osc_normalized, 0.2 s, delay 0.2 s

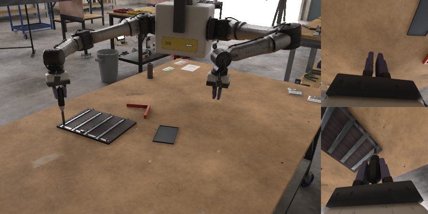R 659 -384 168, 9 10 -99, 77 -64 0, 27. L 432 289 189, 0 0 -100, 0 -100 0, 10. Base. Camera 1660 472 705, -85 -31 -43, -35 94 2

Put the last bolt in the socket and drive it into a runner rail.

[0.000, 0.000, 0.000, 0.000, 0.000, 0.000, 1.00, 0.000, 0.000, 0.000, 0.000, 0.000, 0.000, 0.79, 0.000, 0.000, 0.000]
